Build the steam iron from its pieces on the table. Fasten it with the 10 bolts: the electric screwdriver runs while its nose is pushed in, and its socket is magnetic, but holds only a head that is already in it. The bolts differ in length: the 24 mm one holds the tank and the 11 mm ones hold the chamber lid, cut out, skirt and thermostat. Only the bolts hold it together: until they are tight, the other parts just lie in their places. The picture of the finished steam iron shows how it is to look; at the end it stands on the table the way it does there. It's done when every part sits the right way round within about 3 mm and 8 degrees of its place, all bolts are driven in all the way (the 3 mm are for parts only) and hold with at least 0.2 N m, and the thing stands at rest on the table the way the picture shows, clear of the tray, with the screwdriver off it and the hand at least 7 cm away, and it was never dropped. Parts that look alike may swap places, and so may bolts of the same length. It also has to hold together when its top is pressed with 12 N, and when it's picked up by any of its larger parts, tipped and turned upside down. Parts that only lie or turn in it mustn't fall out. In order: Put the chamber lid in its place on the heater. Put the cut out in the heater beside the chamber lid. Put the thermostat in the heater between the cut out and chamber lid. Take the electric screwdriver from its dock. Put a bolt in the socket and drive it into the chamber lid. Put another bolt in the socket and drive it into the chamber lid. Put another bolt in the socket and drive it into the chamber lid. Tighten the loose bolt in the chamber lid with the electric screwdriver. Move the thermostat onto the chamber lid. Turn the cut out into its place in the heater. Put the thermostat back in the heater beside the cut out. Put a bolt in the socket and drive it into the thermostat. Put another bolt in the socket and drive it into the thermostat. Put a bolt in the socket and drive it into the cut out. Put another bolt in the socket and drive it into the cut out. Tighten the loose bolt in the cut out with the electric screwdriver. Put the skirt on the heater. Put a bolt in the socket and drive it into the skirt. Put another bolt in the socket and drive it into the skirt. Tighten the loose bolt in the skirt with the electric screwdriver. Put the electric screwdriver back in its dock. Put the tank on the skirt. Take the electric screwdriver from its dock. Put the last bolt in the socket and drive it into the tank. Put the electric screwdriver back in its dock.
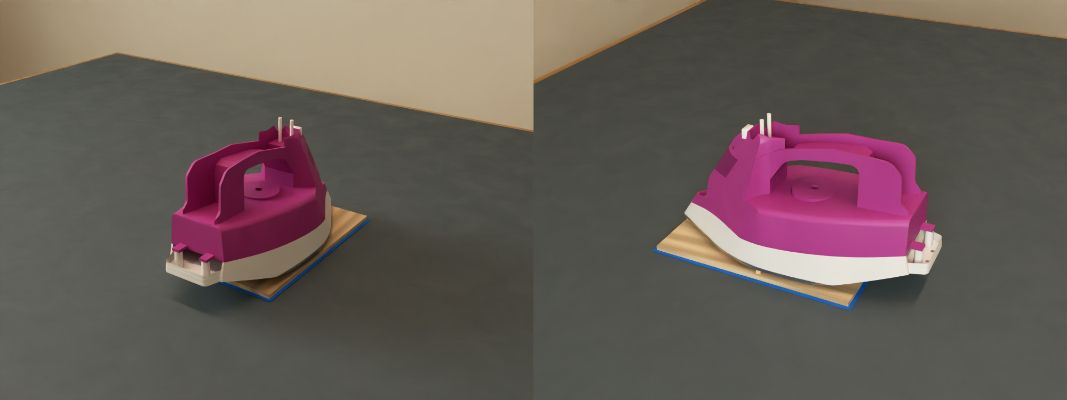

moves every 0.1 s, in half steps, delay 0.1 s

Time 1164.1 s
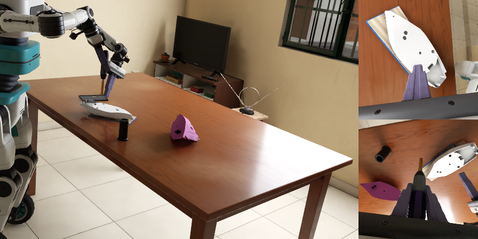C519 R432611727539591517461499592029e391557644 L424662783484585449443450435000e377579857

R508466410500524498500 L472510522526442526500
R508464406500526498500 L472508524526442524500
R510464407500524498500 L472508526526440522500
R512466413500522498500 L470508527524440520500e491472511
R509468420500520498500 L469508529521442518500
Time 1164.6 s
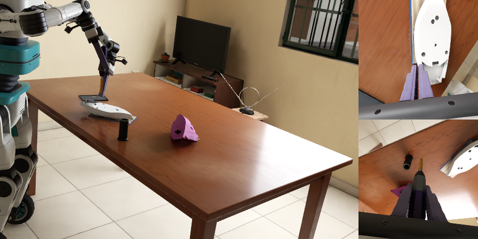C519 R434602702543590509482499598029e379554629 L416664789489592464498463407004e375573861

R506472428498518498500 L471508530521442516504
R504480448498514498500 L469510531521442514500
R505486466500510498500 L469510535521440512500
R503492484 L466512539519438510500
R500496496 L465512539517438508505
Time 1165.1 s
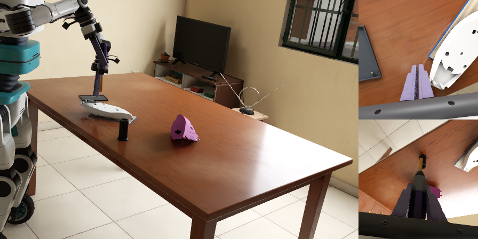C519 R436597687545589503495499600029e371554622 L408667797494597477553484417006e371568865

L462514543517436508500
L460514545518436506500e477494516
L458514547518438506500
R500498500 L462510547516440503500
L464512547514444501500
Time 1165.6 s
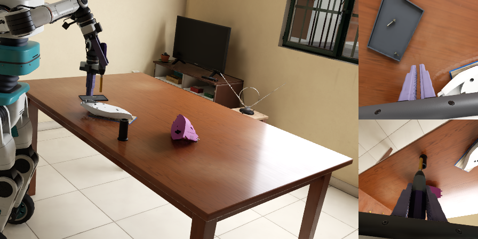C519 R436597687545589503495499600029e370554621 L398670809499600491591497459008e363567870

L464514545514448501500
L473512536510460501500
L482508525506474501500
L489504511504488500500
L496500504502496500500
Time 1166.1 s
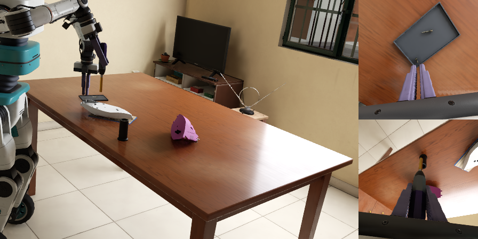C519 R436597687545589503495499600029e370554621 L391673818501600500600499495008e356569874

L500500500
hold
hold
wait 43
L500502500500508500503
L500506502500530500503e504494498
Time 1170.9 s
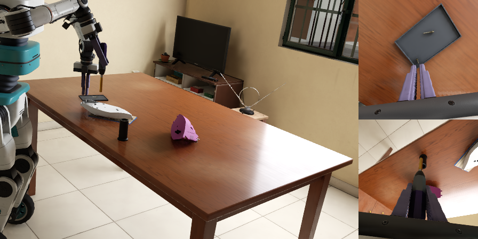C519 R436597687545589503495499600029e370554621 L391673818501600500600499495008e355569874

L500508504500550500503
L499510506500560500503e494508501
L497512506500566500489
L497512506500568500500
L500512504500562500500
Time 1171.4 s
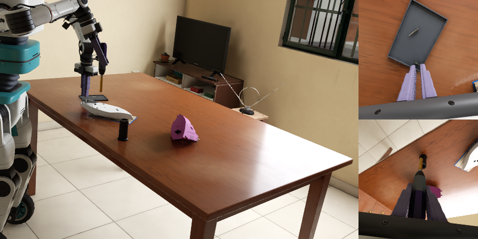C519 R436597687545589503495499600029e370554621 L390676820500600500584500446011e355569874

L500514504500546500500
L500516502498528500500
L500516500498512500500
L500512502
L502508504
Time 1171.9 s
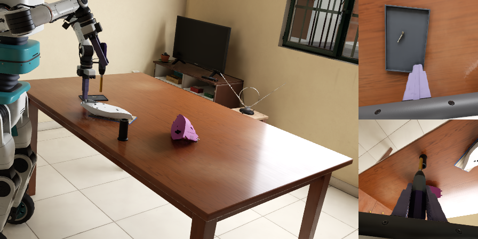C519 R436597687545589503495499600029e370554621 L390680820500600499564500423000e356571874

L501504508
L501504512
L503504514
L503504516
L502504518e488506505
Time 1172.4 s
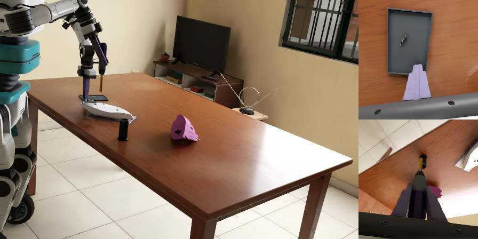C519 R436597687545589503495499600029e370554621 L391680823500600499564499423000e355570874

L502504518
L502504518
L502504518
L501500514
L501488510500498500500
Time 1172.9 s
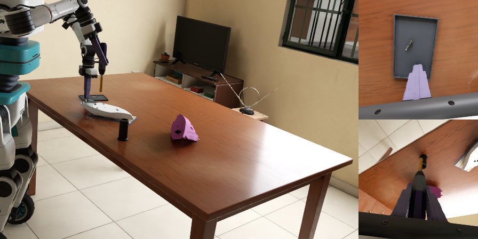C519 R436597687545589503495499600029e370554621 L391680827500600499564499424000e352571875

L502480504500486500500
L500480498498462502500
L499486494494444501514
L499488494494436501507
L499490494494432503508
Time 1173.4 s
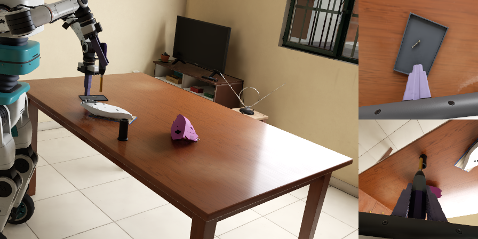C519 R436597687545589503495499600029e370554621 L392676827500600496585498447000e348570877

L501490494492432503500
L499490494492434503509
L499490494494440503500
L500492496496454502500
L500496500498476500500
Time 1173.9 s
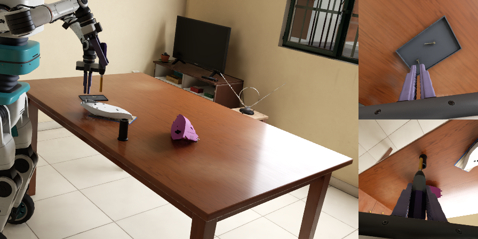C519 R436597687545589503495499600029e370554621 L392673825501600490600499505008e344570878

L500500500
hold
hold
hold
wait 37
L500508500e508496499
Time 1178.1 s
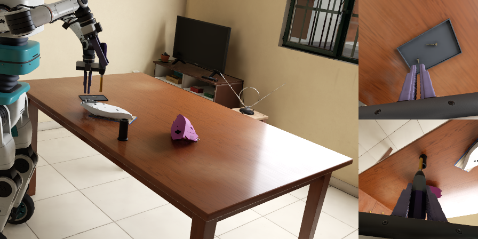C519 R436597687545589503495499600029e370554621 L392673825502599490599499511008e343570878

L500518498
L502524498
L500532498
L502528498
L502522500
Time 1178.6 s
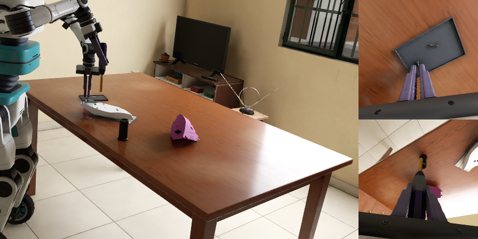C519 R436597687545589503495499600029e370554621 L393679824502599490599500511008e347571877

L500514500
L498508500
hold
hold
L500502500500500500492
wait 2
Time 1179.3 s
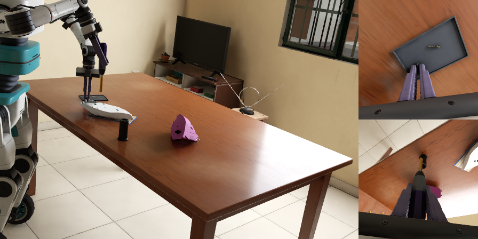C519 R436597687545589503495499600029e370554621 L393681824502599490599499511008e348572877

hold
hold
hold
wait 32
R498498504 L498500502
R495500516502496500500 L498492500
